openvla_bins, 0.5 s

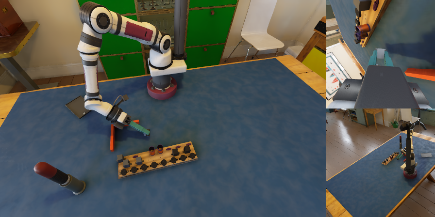R -78 102 665, 76 52 38, -48 6 87, 19. Camera 614, -3 -64 -77

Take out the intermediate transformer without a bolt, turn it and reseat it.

133 127 129 176 175 150 1
